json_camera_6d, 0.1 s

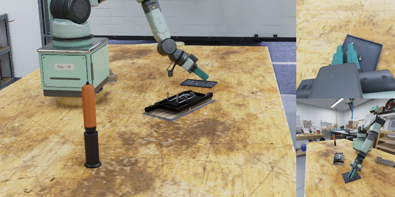R 257 -100 2104, 79 57 24, 7 30 -95, 12. Camera 570, -2 -95 -30
{"arm": {"position": [0.257, -0.100, 2.104], "rotation": [0.614, -0.765, -0.194, 0.072, 0.299, -0.952], "gripper": 0.012}}

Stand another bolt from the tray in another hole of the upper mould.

{"arm": {"position": [0.257, -0.097, 2.104], "rotation": [0.614, -0.765, -0.194, 0.072, 0.299, -0.952], "gripper": 0.012}}
